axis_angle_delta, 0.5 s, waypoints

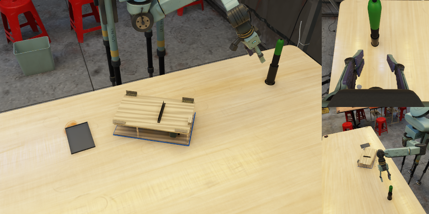R 675 383 945, 0 53 -85, 100 0 0, 62. Base. Camera 1618 -373 1713, -70 23 -68, 34 94 -3

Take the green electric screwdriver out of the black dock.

position: -0.1 2.3 -0.9
